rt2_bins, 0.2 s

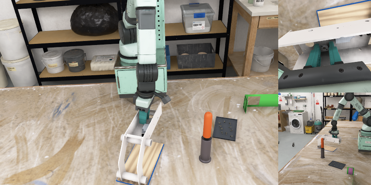R 383 21 900, -4 -11 -99, 96 -29 -1, 26. Camera 1247 88 1579, -84 -8 -54, -4 100 -8

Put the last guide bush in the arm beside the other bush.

0 127 128 136 128 128 128 161
